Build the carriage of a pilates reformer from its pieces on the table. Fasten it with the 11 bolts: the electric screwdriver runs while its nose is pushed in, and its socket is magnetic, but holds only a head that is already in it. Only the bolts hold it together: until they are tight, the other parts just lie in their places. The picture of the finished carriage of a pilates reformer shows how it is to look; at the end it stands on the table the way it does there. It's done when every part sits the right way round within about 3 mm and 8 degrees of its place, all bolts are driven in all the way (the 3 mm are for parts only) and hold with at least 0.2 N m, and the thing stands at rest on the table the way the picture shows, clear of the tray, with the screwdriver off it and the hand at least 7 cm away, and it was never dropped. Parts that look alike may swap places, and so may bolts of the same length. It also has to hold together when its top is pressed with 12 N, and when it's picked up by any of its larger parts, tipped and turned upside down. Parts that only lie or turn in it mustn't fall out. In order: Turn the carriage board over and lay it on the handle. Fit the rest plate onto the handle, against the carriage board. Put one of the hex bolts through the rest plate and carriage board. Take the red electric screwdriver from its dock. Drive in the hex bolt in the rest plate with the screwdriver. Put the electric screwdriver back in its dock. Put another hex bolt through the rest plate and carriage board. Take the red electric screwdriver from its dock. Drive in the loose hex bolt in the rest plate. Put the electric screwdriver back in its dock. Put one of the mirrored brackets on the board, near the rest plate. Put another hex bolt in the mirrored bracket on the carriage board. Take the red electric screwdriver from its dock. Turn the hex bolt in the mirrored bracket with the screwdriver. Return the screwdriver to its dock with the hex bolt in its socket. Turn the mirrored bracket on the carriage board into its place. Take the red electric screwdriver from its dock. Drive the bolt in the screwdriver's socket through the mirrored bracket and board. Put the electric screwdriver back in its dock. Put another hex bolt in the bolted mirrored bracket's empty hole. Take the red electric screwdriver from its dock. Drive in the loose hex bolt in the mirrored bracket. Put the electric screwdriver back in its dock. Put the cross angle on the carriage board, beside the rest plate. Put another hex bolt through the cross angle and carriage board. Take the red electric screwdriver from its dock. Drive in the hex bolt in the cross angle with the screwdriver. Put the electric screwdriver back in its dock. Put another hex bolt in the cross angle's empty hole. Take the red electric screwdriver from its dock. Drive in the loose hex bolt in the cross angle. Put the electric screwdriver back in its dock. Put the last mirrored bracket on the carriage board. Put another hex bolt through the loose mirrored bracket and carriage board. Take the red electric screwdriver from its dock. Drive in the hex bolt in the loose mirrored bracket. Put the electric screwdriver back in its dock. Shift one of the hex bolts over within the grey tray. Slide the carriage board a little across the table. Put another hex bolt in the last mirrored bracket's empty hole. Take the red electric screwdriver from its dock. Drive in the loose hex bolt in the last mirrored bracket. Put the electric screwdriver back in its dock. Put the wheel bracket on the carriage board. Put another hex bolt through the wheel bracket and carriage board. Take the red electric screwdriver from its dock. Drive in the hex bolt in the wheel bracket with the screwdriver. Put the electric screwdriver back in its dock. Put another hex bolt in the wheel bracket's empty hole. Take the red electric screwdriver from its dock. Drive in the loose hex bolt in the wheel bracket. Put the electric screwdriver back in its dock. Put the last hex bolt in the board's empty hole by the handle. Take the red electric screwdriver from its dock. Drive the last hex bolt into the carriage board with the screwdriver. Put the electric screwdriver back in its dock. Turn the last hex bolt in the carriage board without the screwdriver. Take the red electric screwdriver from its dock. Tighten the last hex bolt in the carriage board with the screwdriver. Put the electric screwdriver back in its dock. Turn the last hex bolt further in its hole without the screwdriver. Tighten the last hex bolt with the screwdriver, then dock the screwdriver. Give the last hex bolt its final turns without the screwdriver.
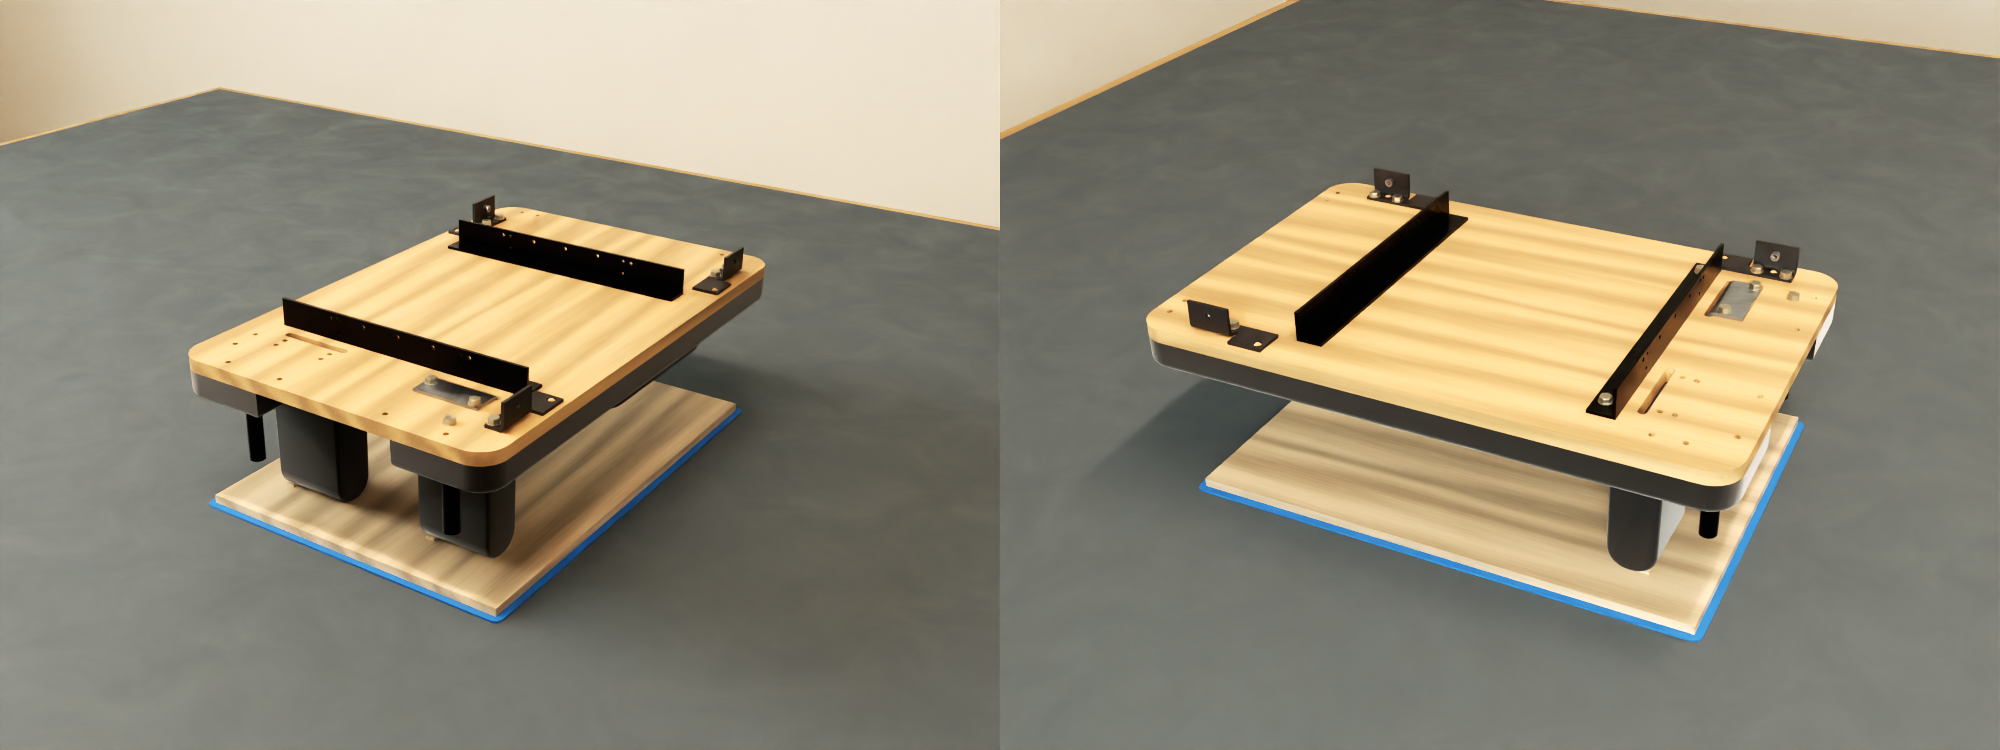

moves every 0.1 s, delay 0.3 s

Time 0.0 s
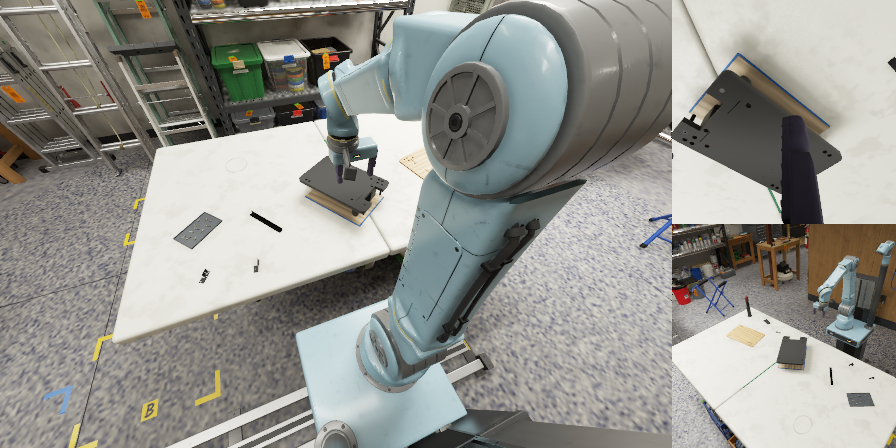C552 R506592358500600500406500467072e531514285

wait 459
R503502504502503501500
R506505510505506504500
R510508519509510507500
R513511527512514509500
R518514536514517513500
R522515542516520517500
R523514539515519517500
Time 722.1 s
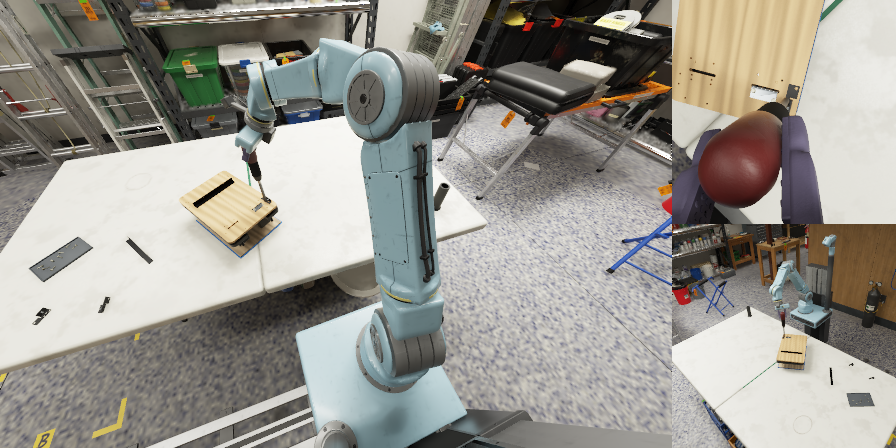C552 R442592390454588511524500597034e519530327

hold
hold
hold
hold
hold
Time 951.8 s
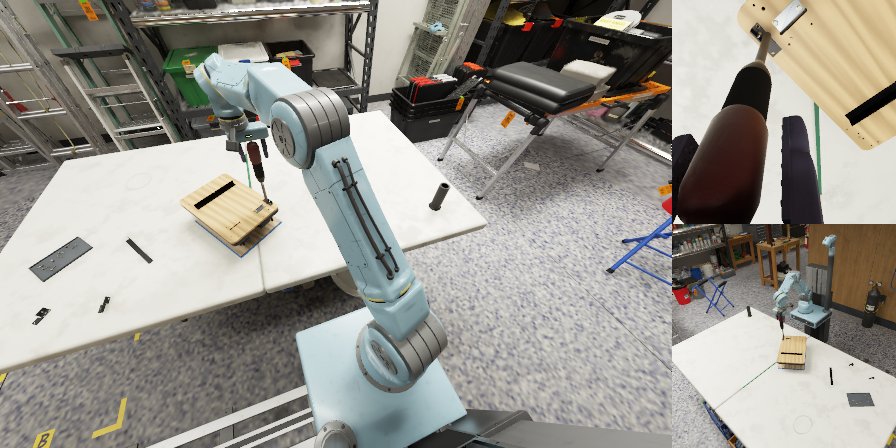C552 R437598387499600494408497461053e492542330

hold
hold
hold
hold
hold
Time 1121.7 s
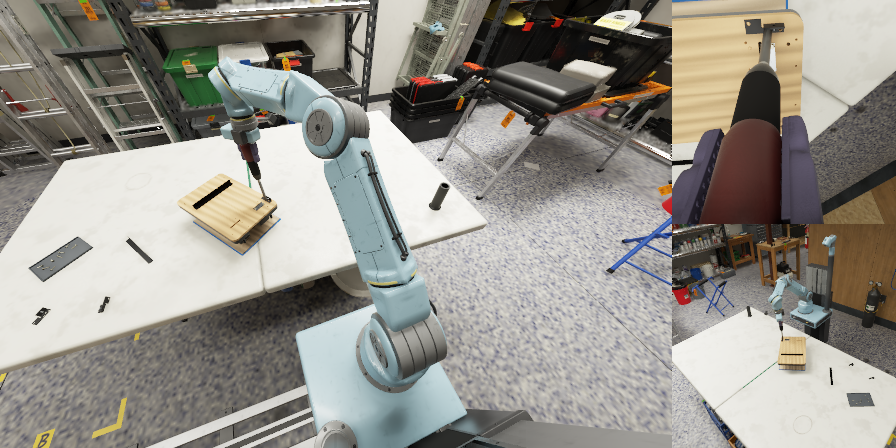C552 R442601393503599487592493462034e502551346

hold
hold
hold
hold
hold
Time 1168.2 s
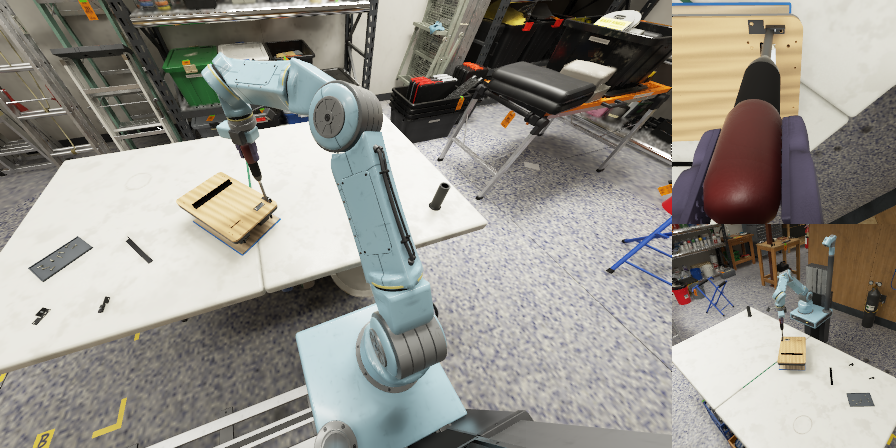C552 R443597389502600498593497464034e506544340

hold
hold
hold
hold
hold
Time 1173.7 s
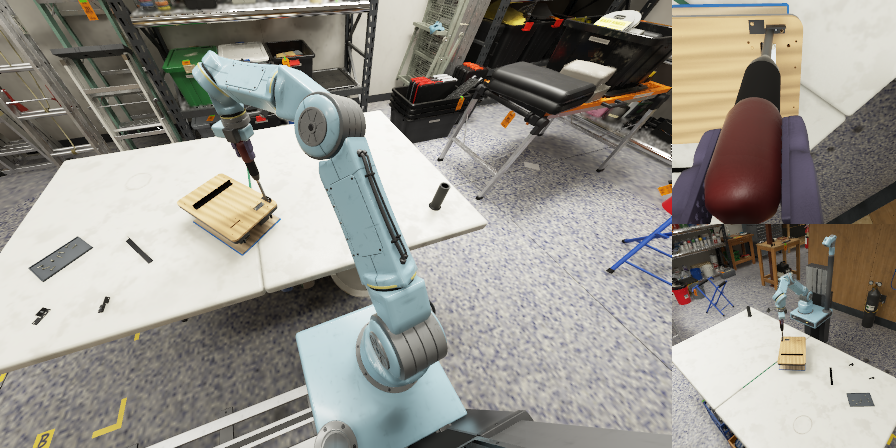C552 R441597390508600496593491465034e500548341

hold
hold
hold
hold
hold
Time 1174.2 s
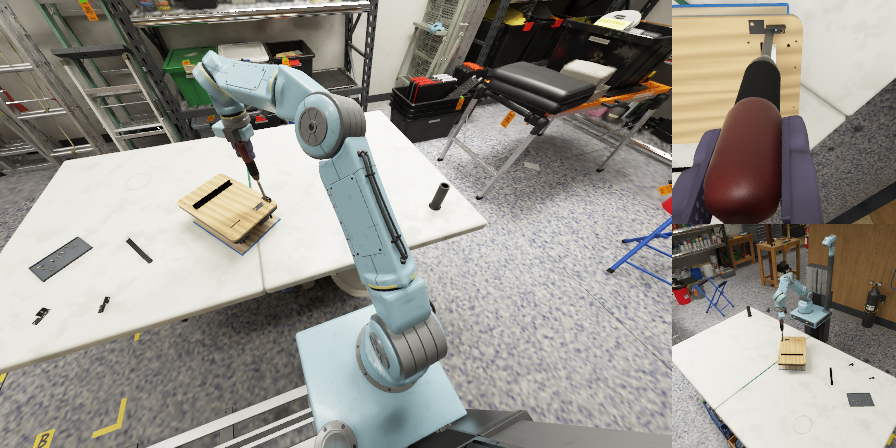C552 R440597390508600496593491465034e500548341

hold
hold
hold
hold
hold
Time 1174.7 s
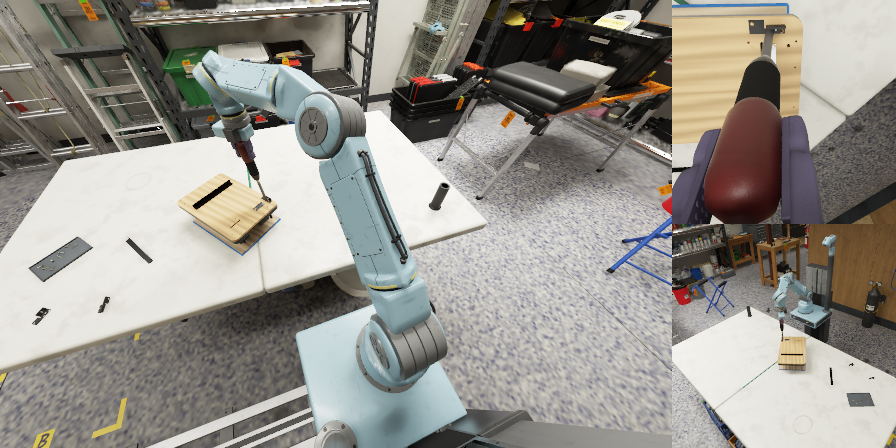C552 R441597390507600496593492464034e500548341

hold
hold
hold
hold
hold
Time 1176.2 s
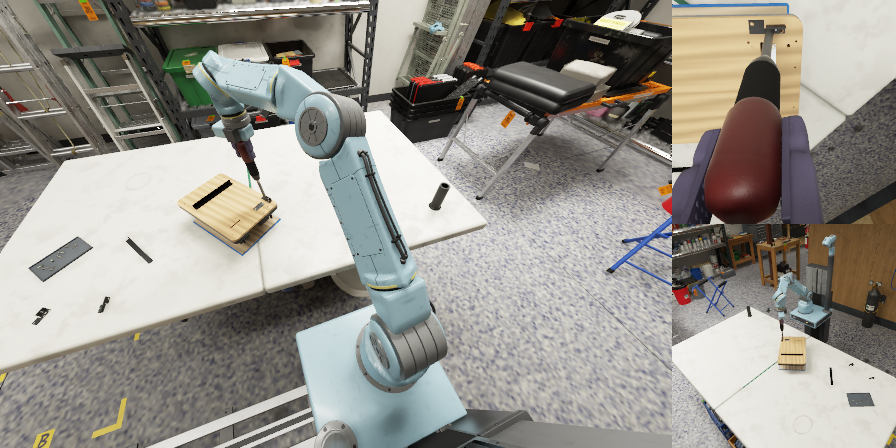C552 R441597391507600496593492464034e500548341

R499502498501499499500
R498502497502499499500
R499501498
R500502499501500500500
R500502499
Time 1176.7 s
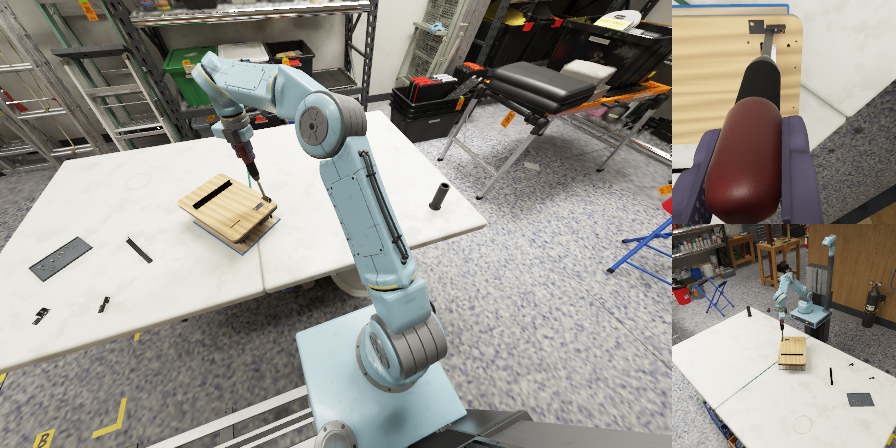C552 R440597390508600498593492465034e500547341

hold
hold
hold
hold
hold
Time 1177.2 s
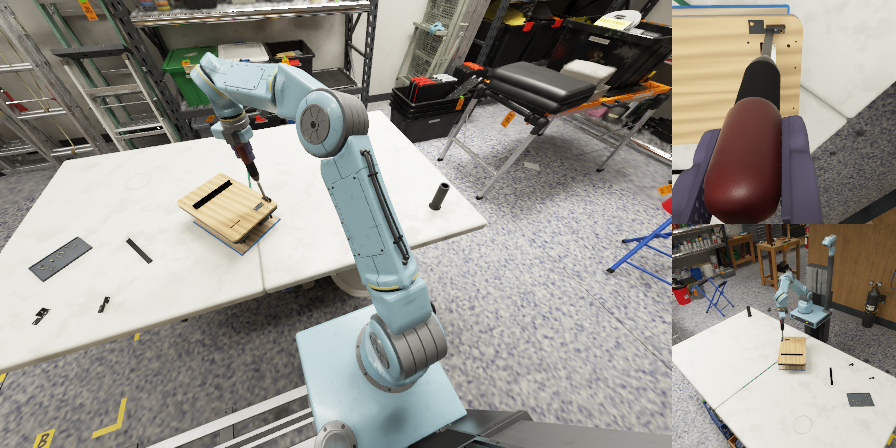C552 R440597389508600499593492464034e501546340

hold
hold
hold
hold
hold
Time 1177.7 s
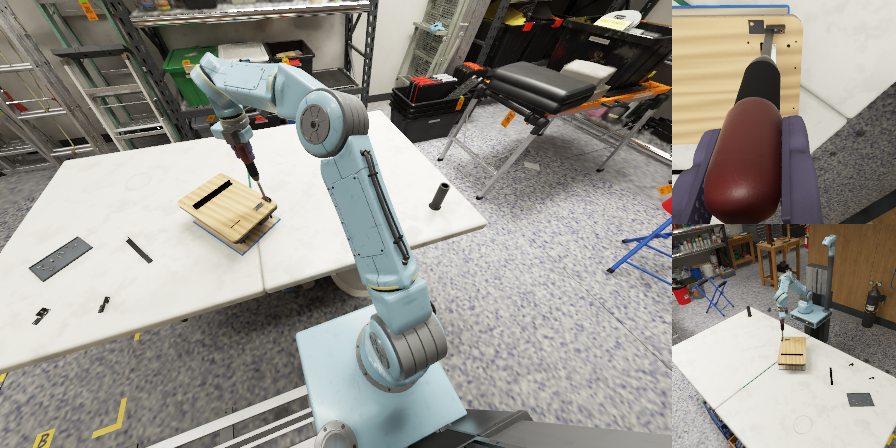C552 R440597389508600499593492464034e501546340

R499503500
R499501500
R499501500
hold
hold
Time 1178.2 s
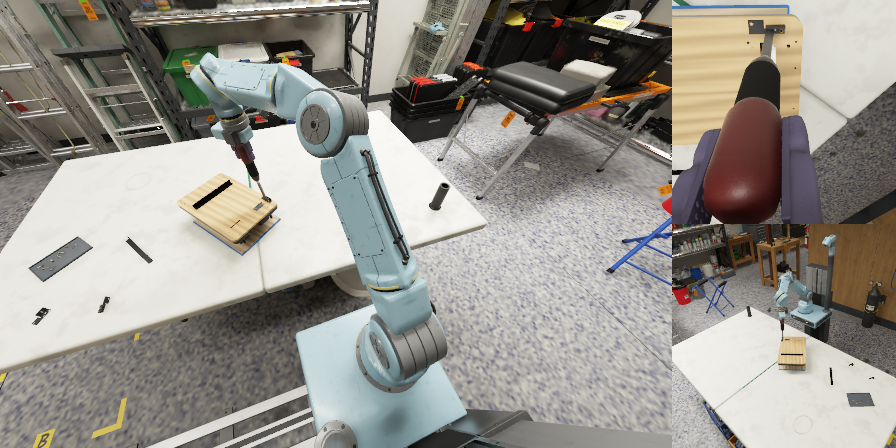C552 R440597389508600499593492465034e501546340

hold
hold
hold
hold
hold
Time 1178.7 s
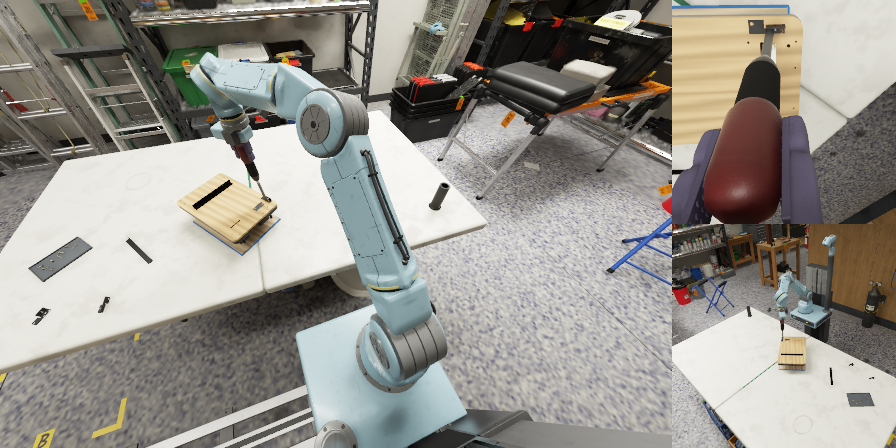C552 R440597389508600499593492464034e501546340

hold
hold
hold
hold
hold
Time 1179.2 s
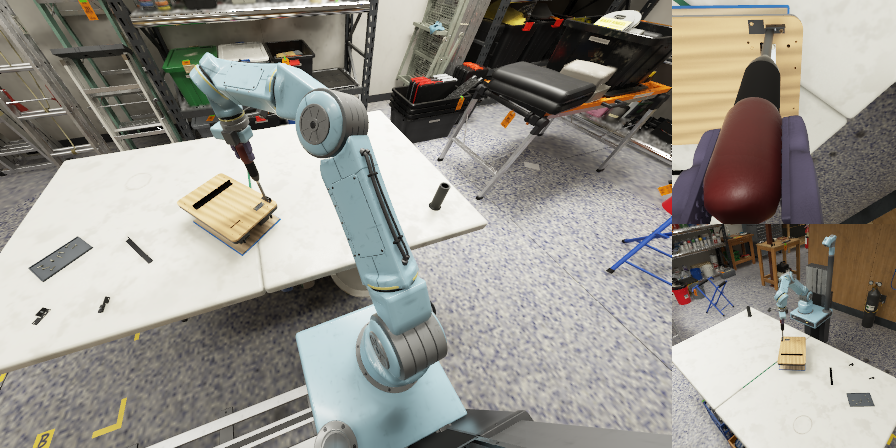C552 R440597389508600499593492464034e500546340

R500501499501499500500
R500502498
R500502498502500501500
R499502498
hold
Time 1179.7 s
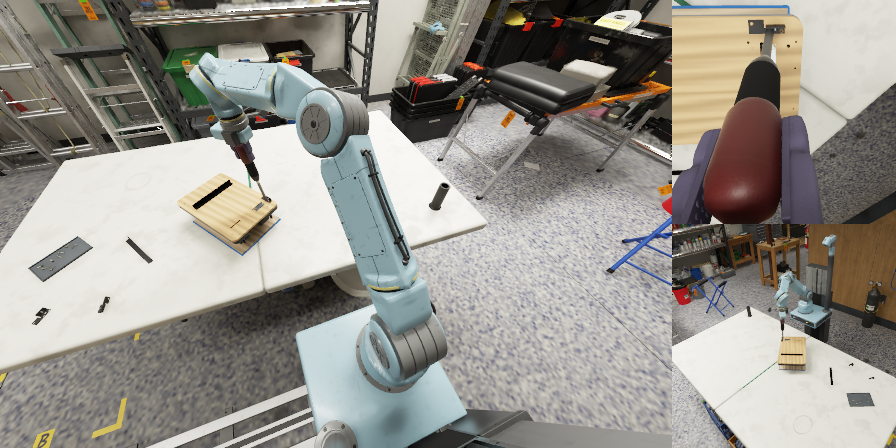C552 R441597389508600500593493465034e501546339

R499503499501499500500
R499502499
hold
hold
R499501500
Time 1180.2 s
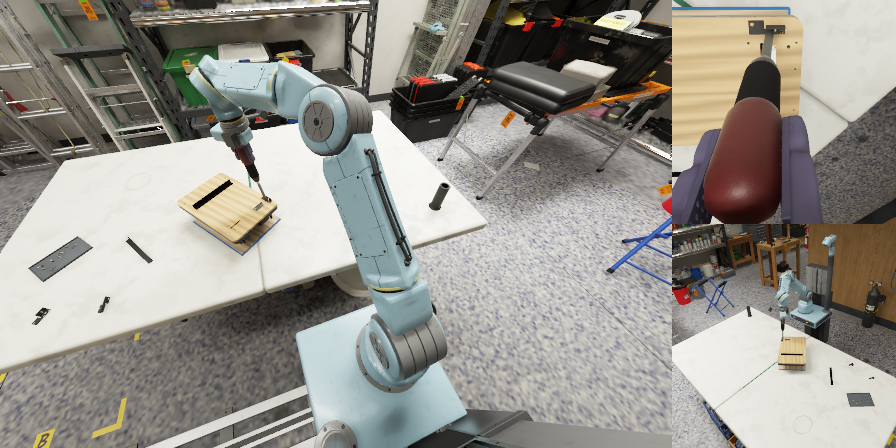C552 R441597388508600502593494465034e502544338

hold
hold
hold
hold
hold
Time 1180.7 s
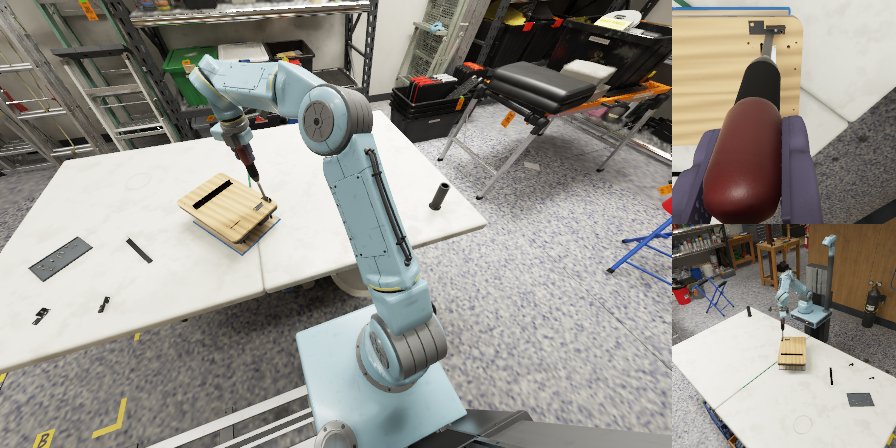C552 R441597388508600502593493464034e502544338

hold
R499502500
R499501500
hold
hold
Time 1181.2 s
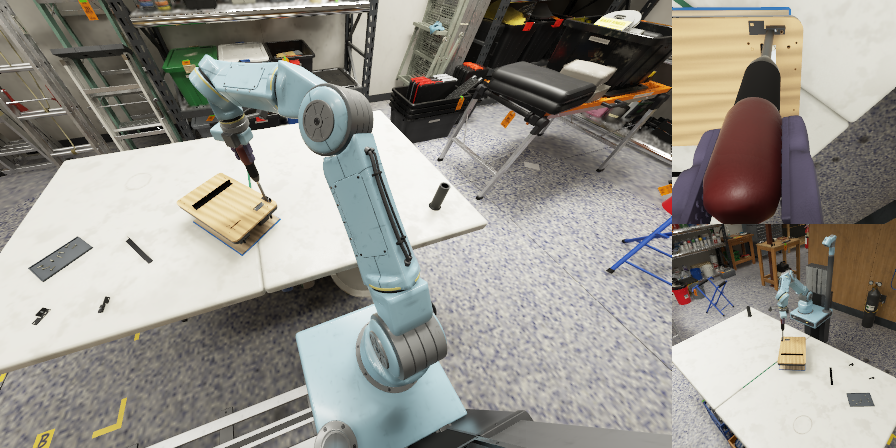C552 R441597388508600502593494465034e502544338

hold
R499502500
R499502500
hold
hold
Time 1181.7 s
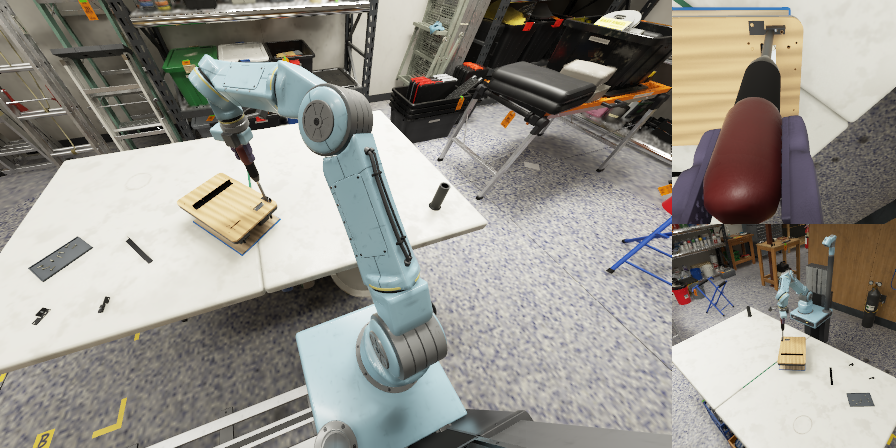C552 R441597388508600502593493465034e502544338

hold
hold
hold
hold
hold
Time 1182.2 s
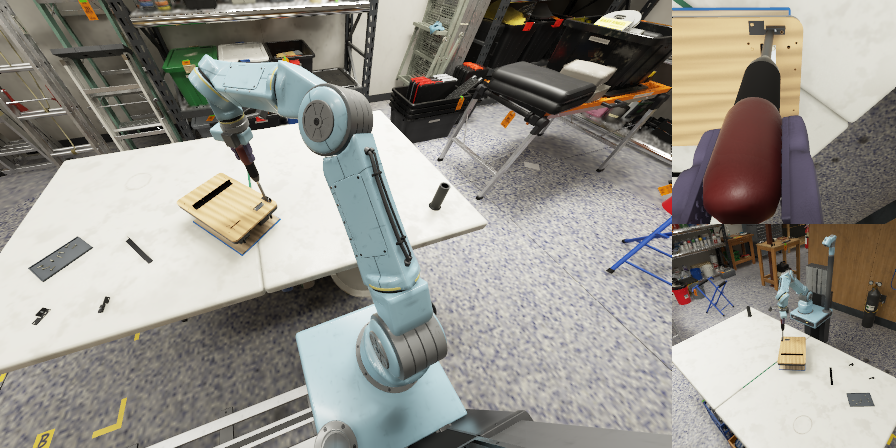C552 R441597388508600502593493465034e502544338

R499501500500500501500
hold
hold
hold
hold
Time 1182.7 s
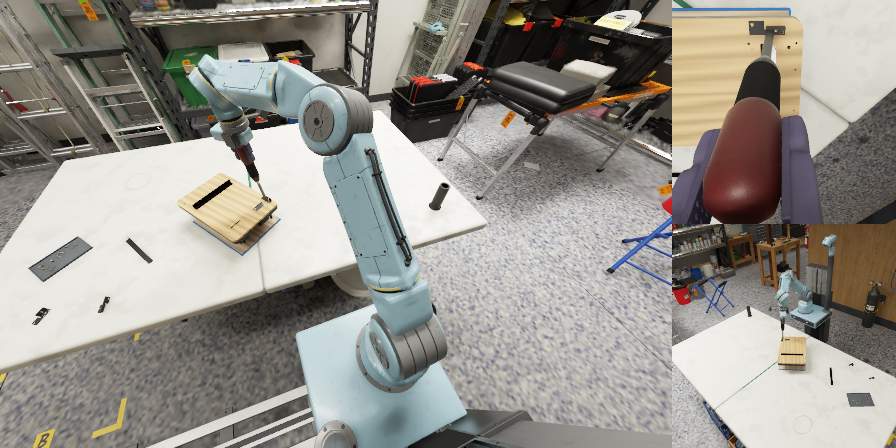C552 R441597388508600502593494464034e502544338

hold
R499503500
R499502500
hold
hold
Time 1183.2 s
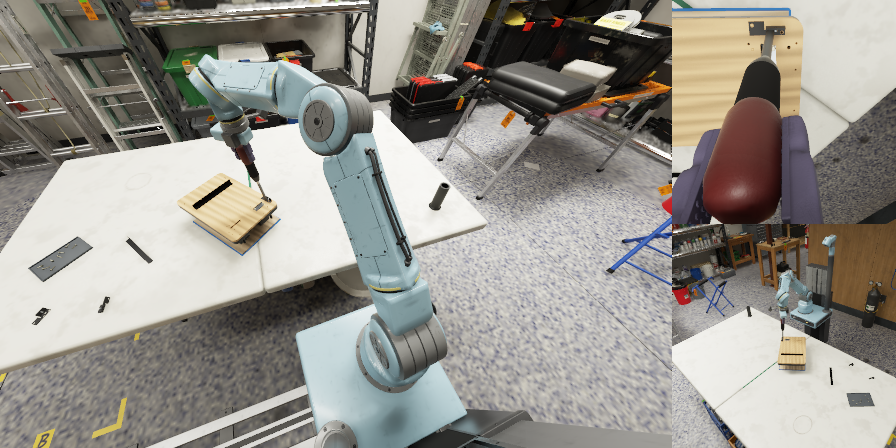C552 R441597388508600502593494464034e502544338

R499502500
R499501500
hold
hold
R499503500
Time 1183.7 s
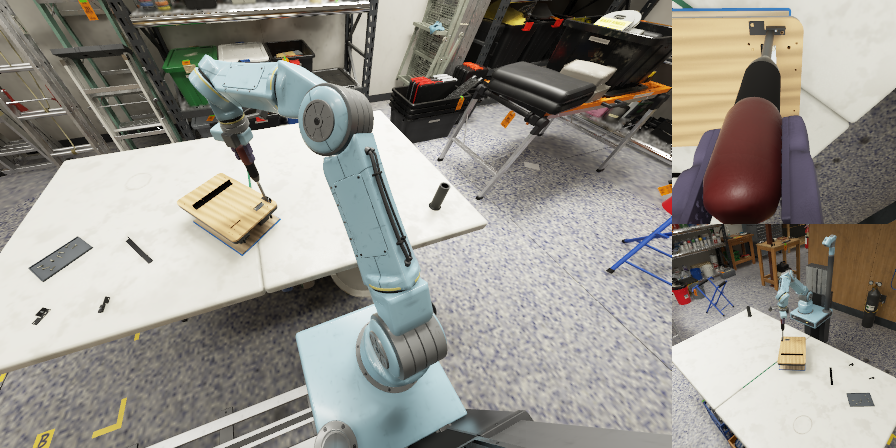C552 R441597388508600503593494464034e502544338

R499502500
hold
hold
hold
hold
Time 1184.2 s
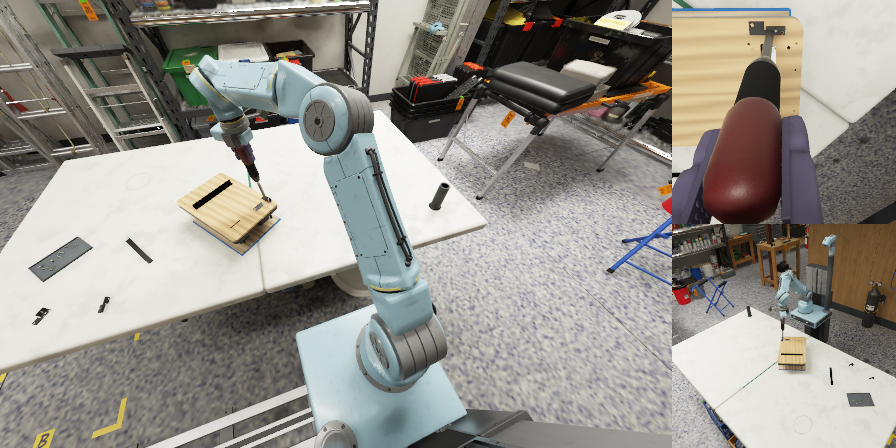C552 R441597388508600503593494464034e502544338

hold
hold
hold
hold
hold
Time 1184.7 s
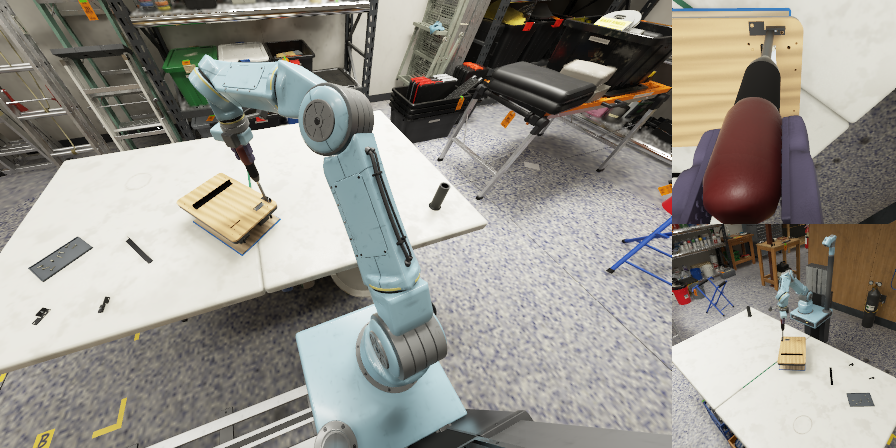C552 R441597388508600503593494464034e502544338

hold
hold
hold
hold
hold
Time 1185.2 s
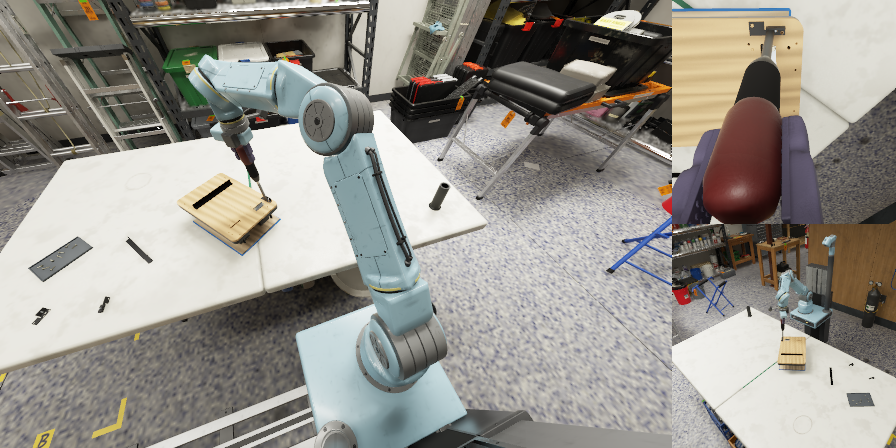C552 R441597388508600503593494464034e502544338

hold
hold
hold
hold
hold
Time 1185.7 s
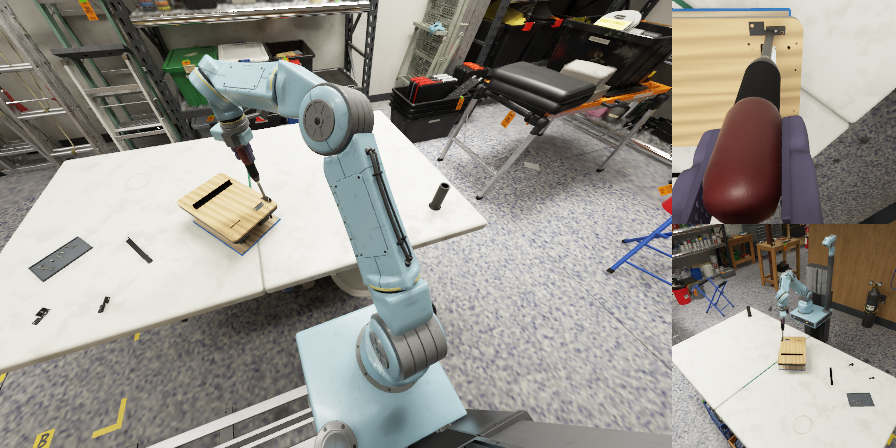C552 R441597388508600503593494464034e502544338

hold
hold
hold
hold
hold
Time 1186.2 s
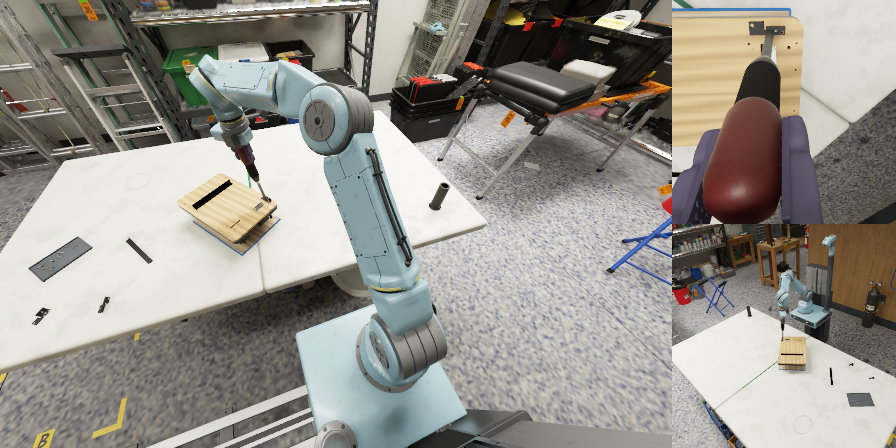C552 R441597388508600503593494464034e502544338

hold
hold
hold
hold
hold
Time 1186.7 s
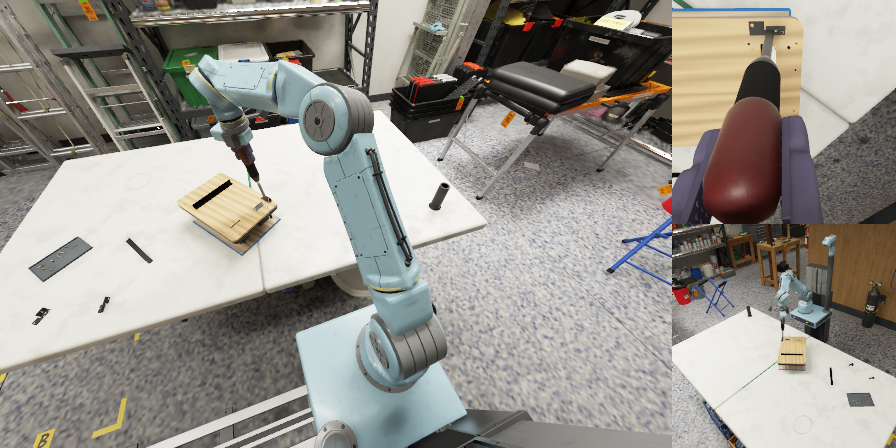C552 R441597388508600503593494464034e502544338

hold
hold
hold
hold
hold
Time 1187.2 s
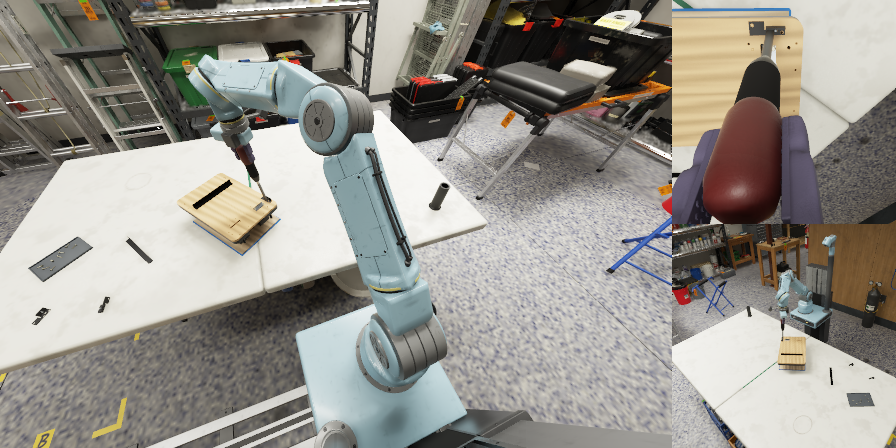C552 R441597388508600503593494464034e502544338

hold
hold
hold
hold
hold
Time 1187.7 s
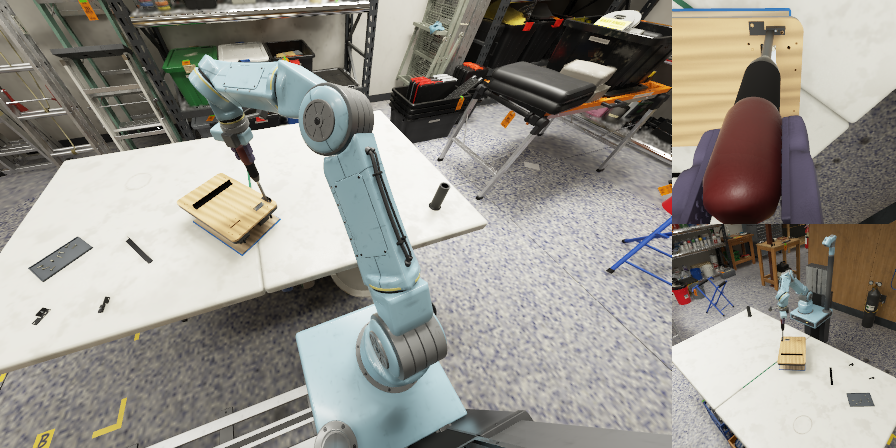C552 R441597388508600503593494464034e502544338

hold
hold
hold
hold
hold
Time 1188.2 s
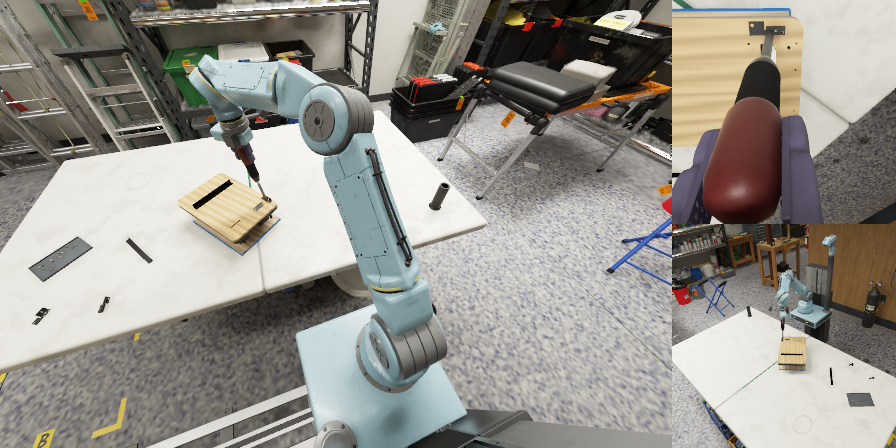C552 R441597388508600503593494464034e502544338

hold
R499503501499499500514
R499503501499499500505
R499501501500500500500
hold
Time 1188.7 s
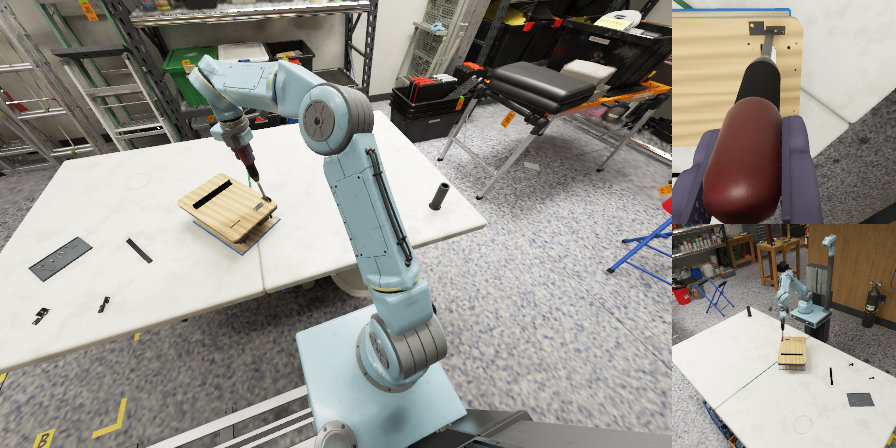C552 R441597388508600503593494464034e502544338

hold
hold
hold
hold
R500501500
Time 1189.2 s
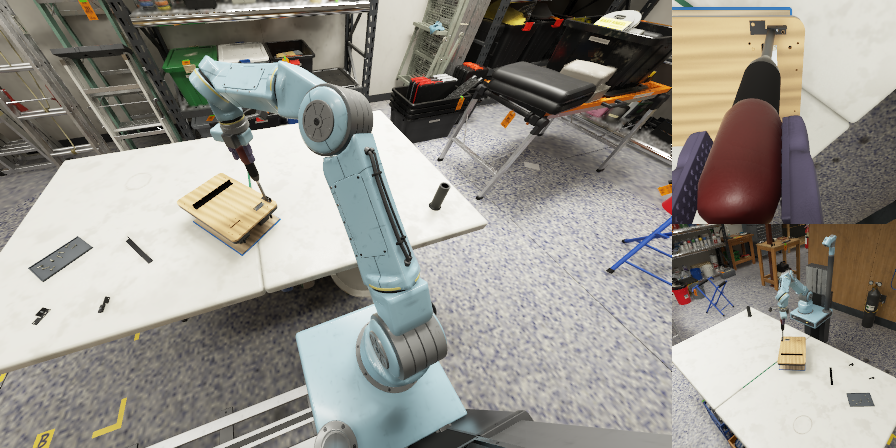C552 R441598388508600502593494465038e502544338

R501502501
R502503502499500501500
R502504502
R502503502499499500500
hold
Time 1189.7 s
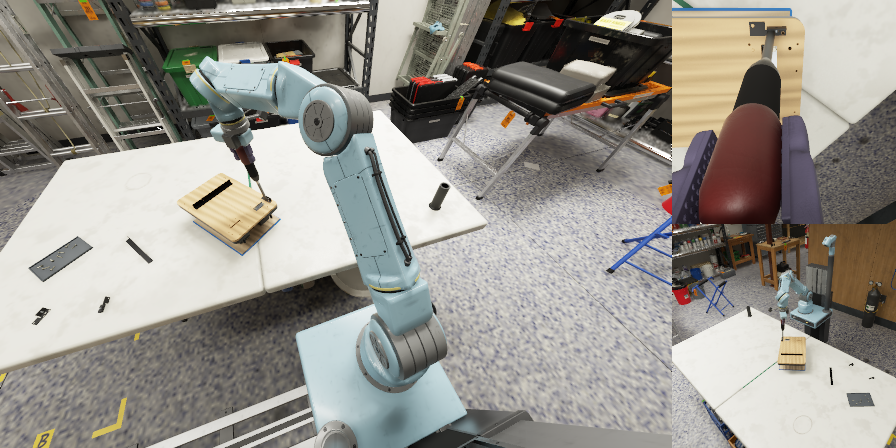C552 R441598388507600502593494465039e502544338

hold
hold
hold
hold
hold
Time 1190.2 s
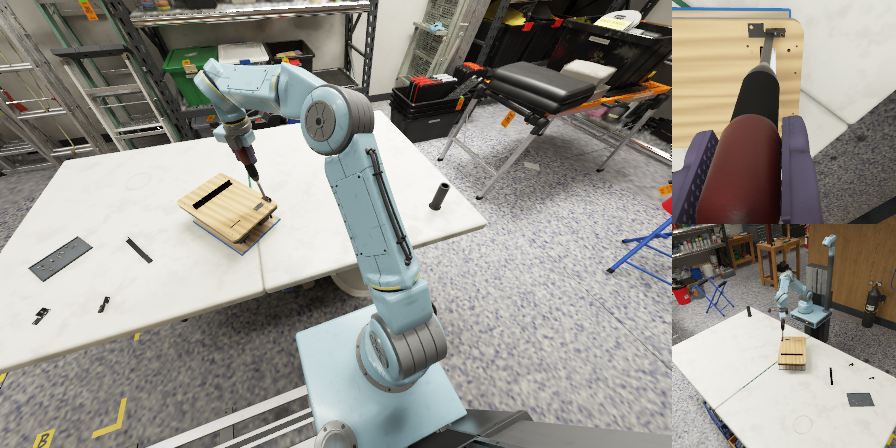C552 R441599389507600501594494466039e503545339

hold
hold
hold
hold
hold
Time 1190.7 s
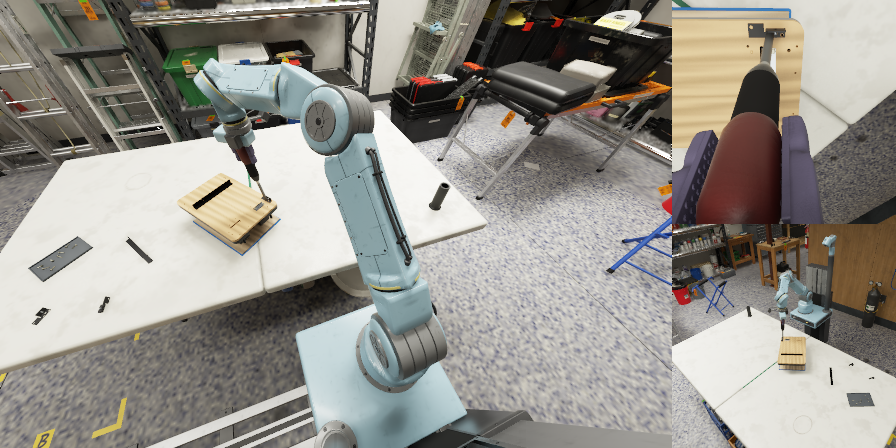C552 R441599389507600501594494466039e503545339

hold
hold
hold
hold
hold
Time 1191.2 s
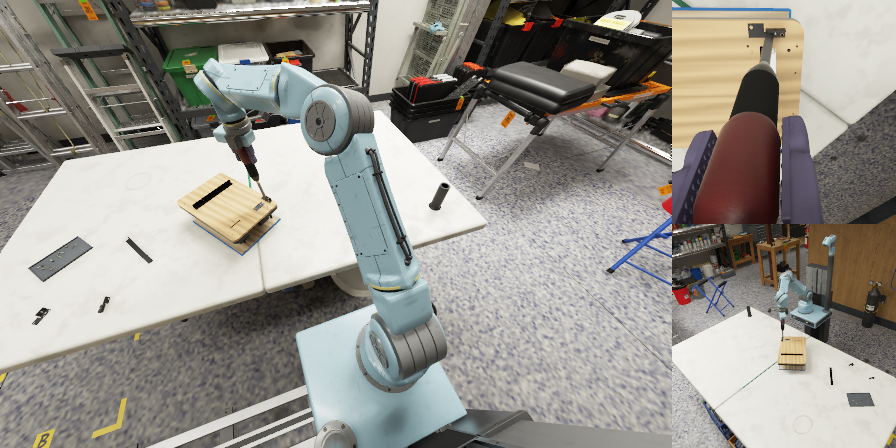C552 R441599389507600501594494466039e503545339

hold
hold
hold
hold
hold
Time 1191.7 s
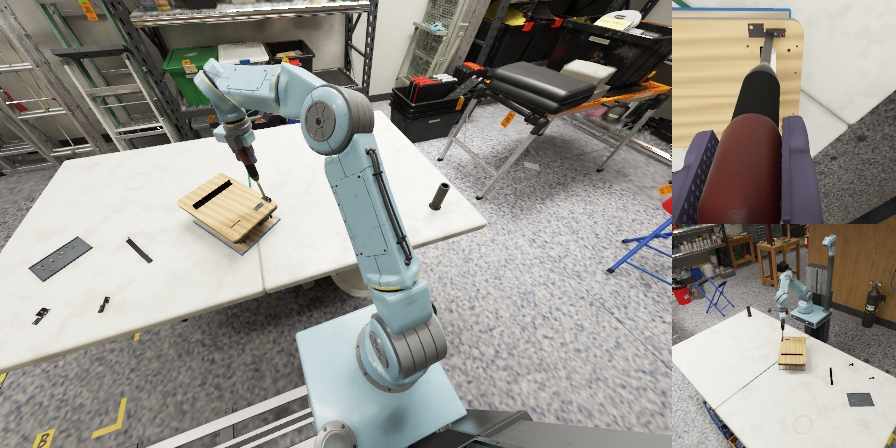C552 R441599389507600501594494466039e503545339

hold
hold
R498499500
R498499500500500500486
hold
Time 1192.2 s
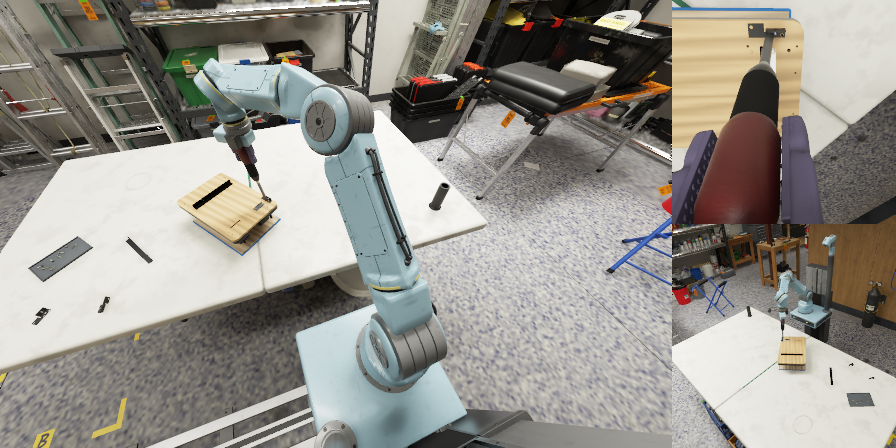C552 R441599389507600501594494466039e503545339

hold
hold
R499500500
hold
hold
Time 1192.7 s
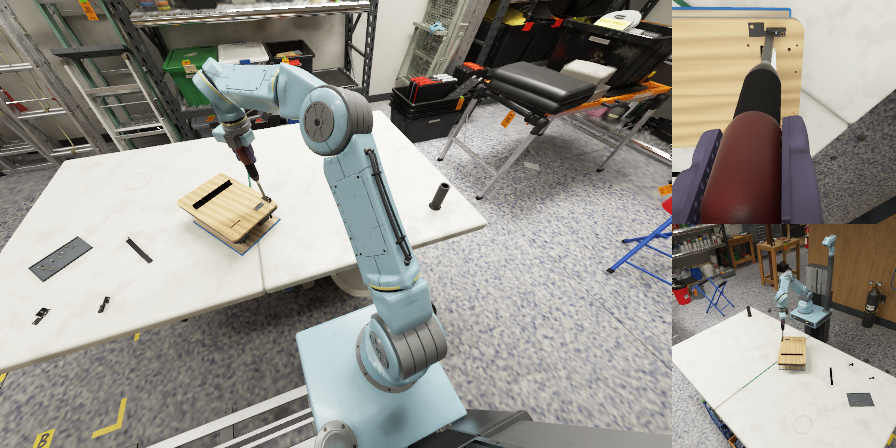C552 R441599389507600501594493466035e502545339

hold
hold
hold
hold
hold
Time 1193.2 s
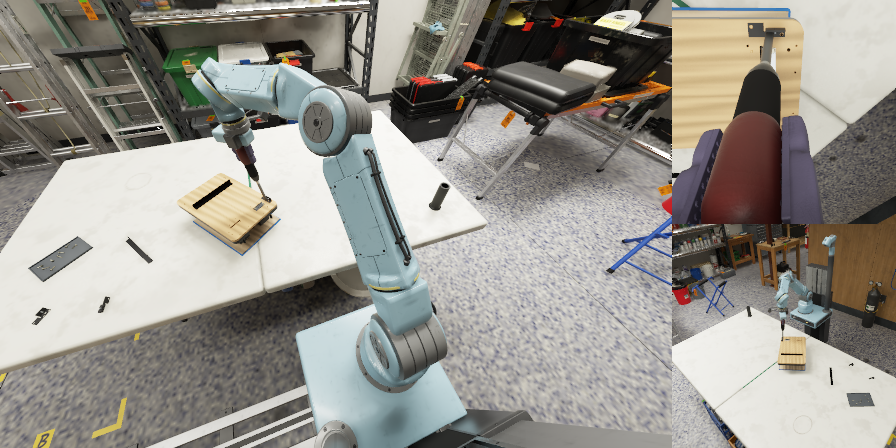C552 R441599389508600501594493465034e502545339

hold
hold
hold
hold
hold
